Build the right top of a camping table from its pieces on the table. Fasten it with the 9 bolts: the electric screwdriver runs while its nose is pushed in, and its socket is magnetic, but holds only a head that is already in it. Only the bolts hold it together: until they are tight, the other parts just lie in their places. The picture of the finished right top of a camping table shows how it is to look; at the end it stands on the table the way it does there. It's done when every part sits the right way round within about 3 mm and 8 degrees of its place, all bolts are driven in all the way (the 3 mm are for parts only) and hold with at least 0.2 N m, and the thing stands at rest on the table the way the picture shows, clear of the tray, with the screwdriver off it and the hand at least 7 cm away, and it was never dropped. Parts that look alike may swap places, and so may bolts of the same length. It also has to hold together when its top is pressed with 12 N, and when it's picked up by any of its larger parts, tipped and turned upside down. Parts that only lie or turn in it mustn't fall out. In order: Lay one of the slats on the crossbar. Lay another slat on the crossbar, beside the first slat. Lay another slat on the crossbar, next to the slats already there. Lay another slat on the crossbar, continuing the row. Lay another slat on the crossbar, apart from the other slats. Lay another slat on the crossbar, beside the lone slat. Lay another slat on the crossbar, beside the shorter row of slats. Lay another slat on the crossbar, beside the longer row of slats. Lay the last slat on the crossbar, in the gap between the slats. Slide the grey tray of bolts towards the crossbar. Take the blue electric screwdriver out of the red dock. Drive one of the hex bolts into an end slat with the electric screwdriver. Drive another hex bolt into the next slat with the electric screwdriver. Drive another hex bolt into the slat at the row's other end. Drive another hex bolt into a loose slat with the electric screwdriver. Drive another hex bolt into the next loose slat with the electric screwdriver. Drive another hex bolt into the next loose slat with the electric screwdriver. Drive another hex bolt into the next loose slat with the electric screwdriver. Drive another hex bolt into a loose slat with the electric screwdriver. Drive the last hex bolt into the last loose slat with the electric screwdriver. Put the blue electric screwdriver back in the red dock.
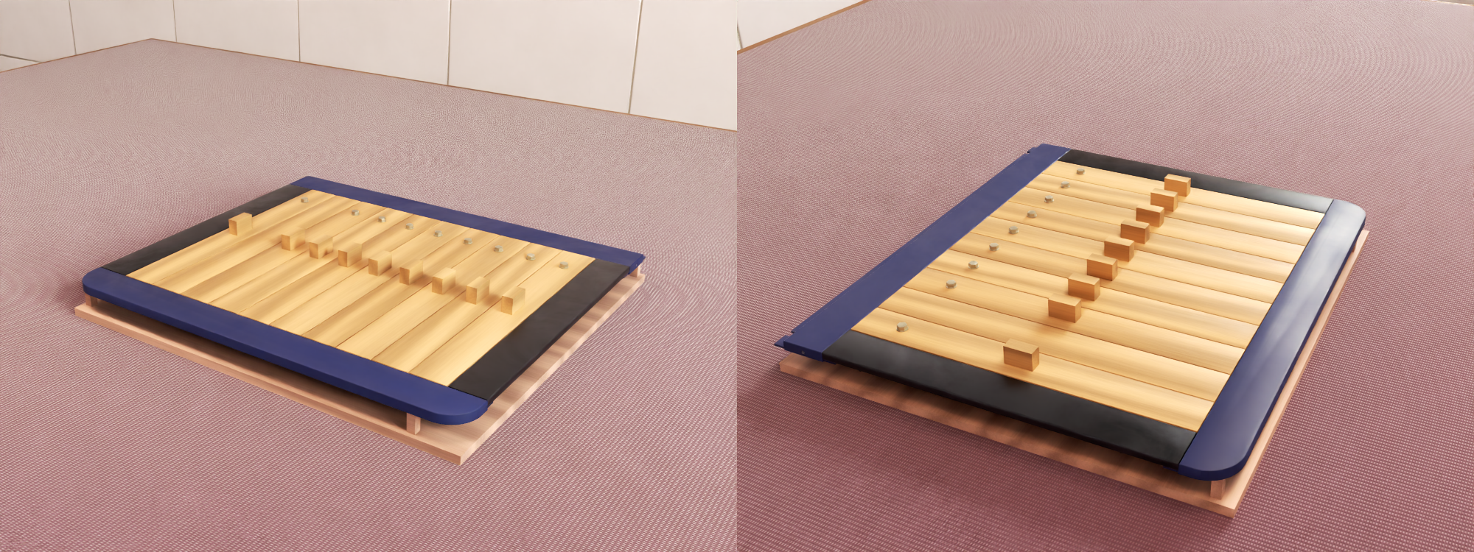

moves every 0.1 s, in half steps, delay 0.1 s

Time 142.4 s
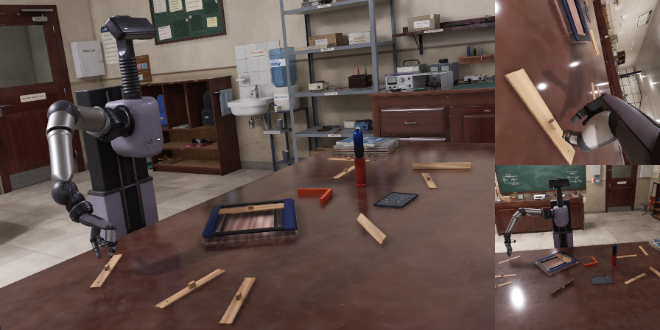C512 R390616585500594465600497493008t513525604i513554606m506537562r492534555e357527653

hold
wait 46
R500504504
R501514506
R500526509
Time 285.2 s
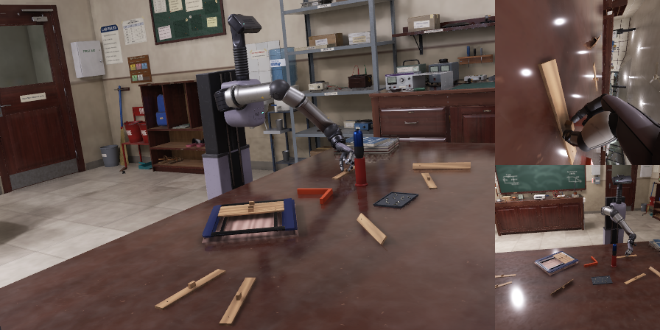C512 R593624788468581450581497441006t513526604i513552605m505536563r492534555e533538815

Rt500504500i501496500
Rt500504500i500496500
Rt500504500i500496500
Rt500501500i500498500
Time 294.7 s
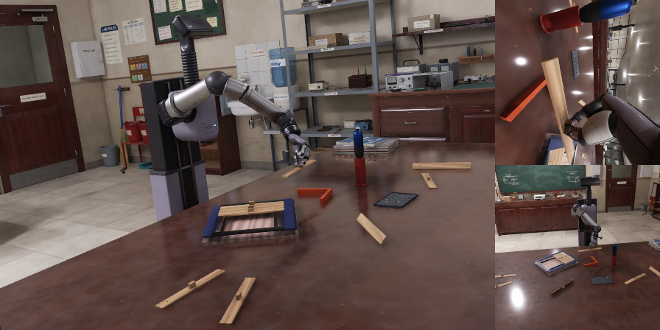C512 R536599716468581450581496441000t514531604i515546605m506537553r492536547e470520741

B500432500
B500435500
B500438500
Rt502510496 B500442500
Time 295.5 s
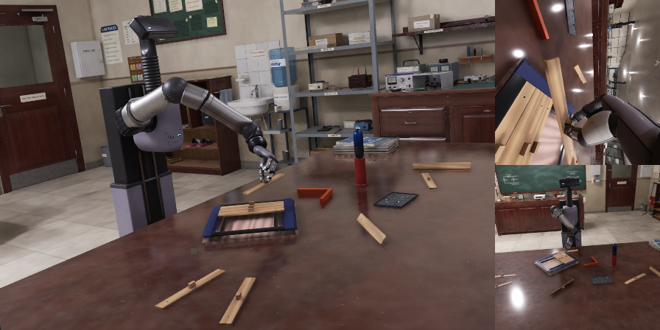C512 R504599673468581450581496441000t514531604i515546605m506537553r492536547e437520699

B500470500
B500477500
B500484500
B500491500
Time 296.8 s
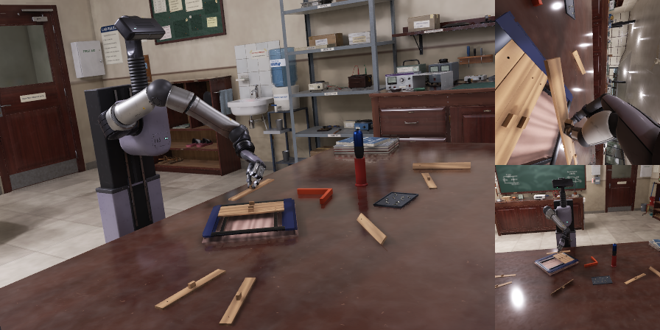C512 R494599661468581450581496441000t514531604i515546605m506537553r492536547e428520686

hold
hold
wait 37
Rt500510496
hold
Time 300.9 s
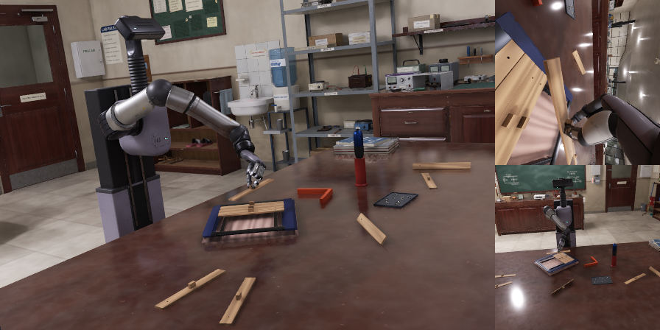C512 R494599661468581450581496441000t514531604i515546605m506537553r492536547e428520686

hold
Rt501510497
hold
hold
hold
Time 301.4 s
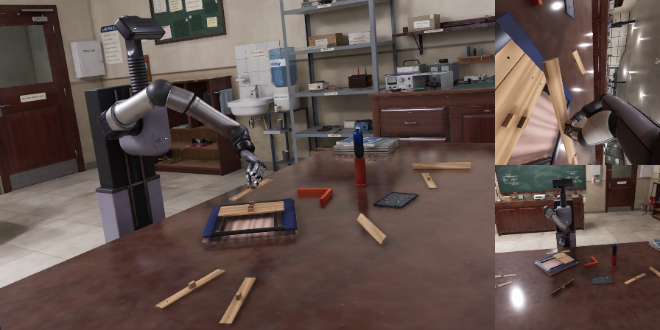C512 R494599661468581450581496441000t513531604i515546605m506537553r492536547e428520686

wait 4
Rt502510497
hold
hold
hold
Rt501510496
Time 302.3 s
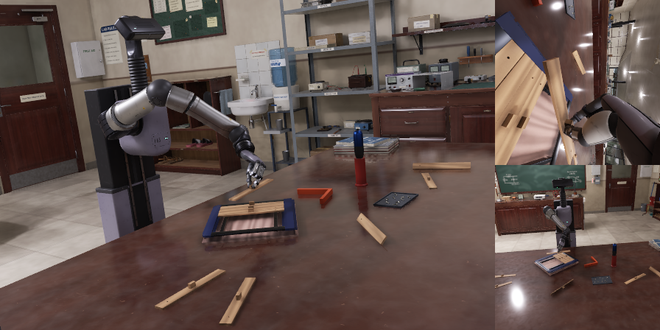C512 R494599661468581450581496441000t514531604i515546605m506537553r492536547e428520686

hold
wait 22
R501498502
R511498495500492500500
R523500487500484500500
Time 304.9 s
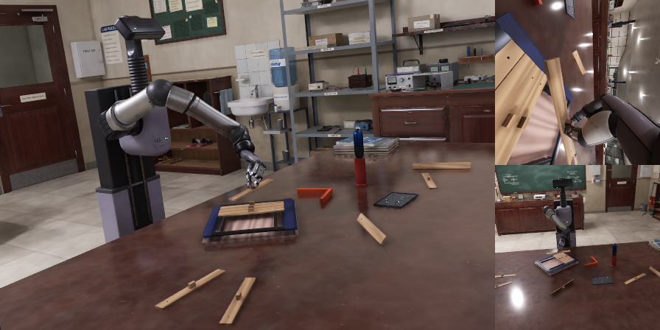C512 R494599661468581450581496441000t514531604i515546605m506537553r492536547e428520686

R540502472500470500500
R554506460501460497500
R564506453501454497500t502510497
R568508452501450497500
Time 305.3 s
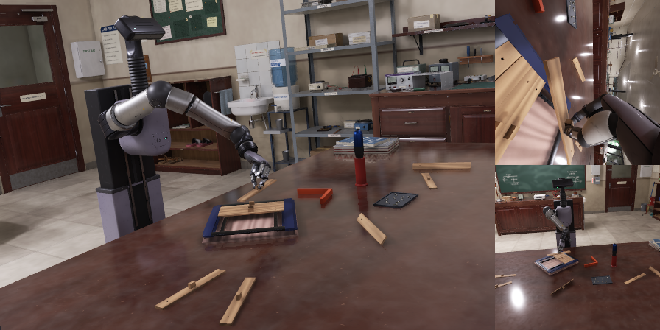C512 R501599657476581446589496455000t514531604i515546605m506537553r492536547e428523685

R567508454501448497500
R560508460501448497500t501510497
R553508463501448497500e494542478
R545508465502448499500
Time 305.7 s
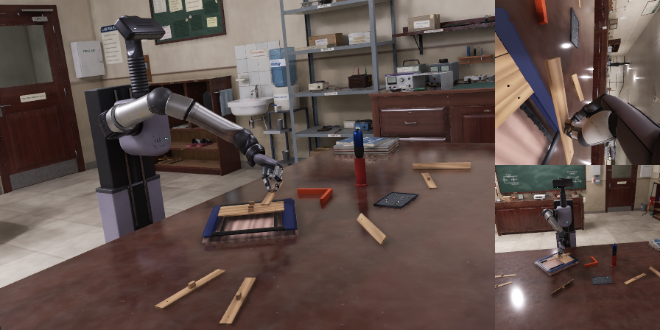C512 R510601650490581443598496478000t514531604i515546605m506537553r492536547e428528683

R537508466502448499500
R533506471501448497500
R525504474501448497500
R519504480499450498500
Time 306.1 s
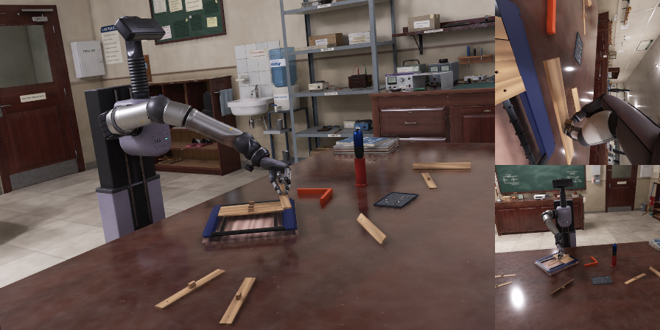C512 R517603644507582444600496507000t514531604i515546605m506537553r492536547e426534679

R512504483499450498500
R503504488499448498500
R495506489501448497500
R488506493501448497500
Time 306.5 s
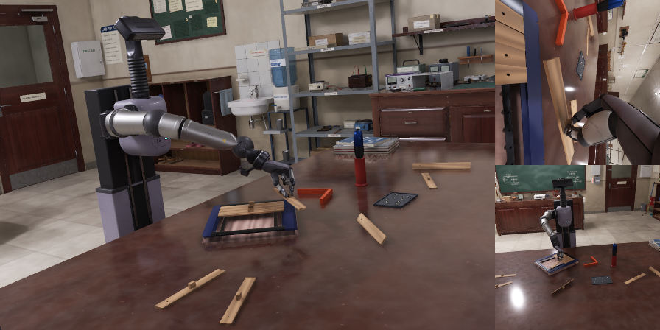C512 R520604641522583448594496533000t514531604i515546605m506537553r492536547e423545674

R481506498501446497500
R476506505499446498500
R468506511499446498500
R460506515499448498500
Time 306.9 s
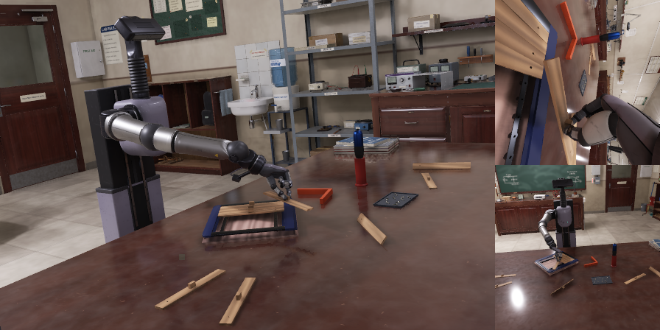C512 R517605640536583457581495559000t514531604i515546605m506537553r492536547e419555672

R453506518502448499500
R449508523502448499500
R440506527502448499500
R433506532500448500500
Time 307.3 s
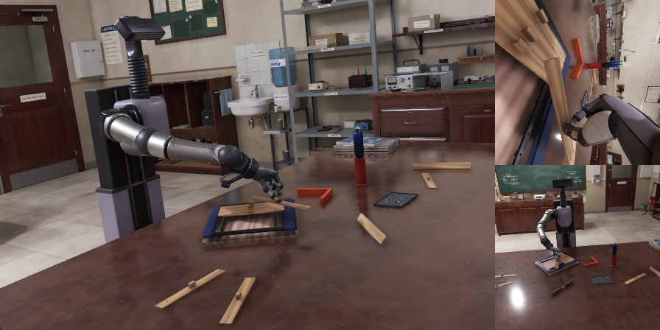C512 R510607642547583470561494579000t514531604i515546605m506537553r492536547e416558670

R426504536501448502500
R422506540501448502500
R419508544501448502500e447512477
R417508545501450502500
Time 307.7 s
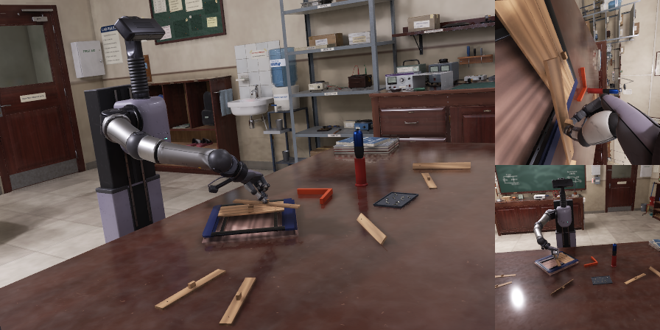C512 R500608647554583484536494593000t514531604i515546605m506537553r492536547e408559666

R428512539501456502500
R446516531501468502500
R468514520501480502500
hold
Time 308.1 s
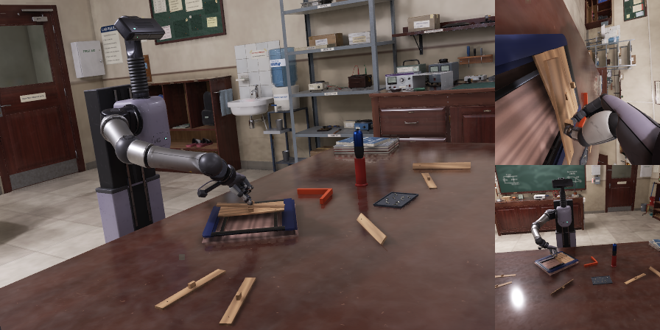C512 R487610654555583499511494599000t514531604i515546605m506537553r492536547e400561663

hold
hold
hold
hold
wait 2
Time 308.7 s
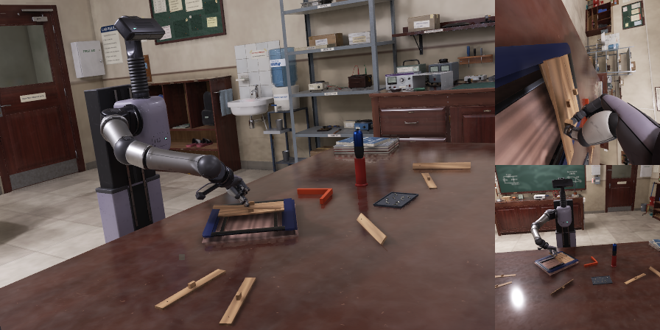C512 R486611655555584501508494599000t514531604i515546605m506537553r492536547e399561663

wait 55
R501502502
R502512504501498497500
R500522504500496496500
R500528504499494494500
R502528504498496492500
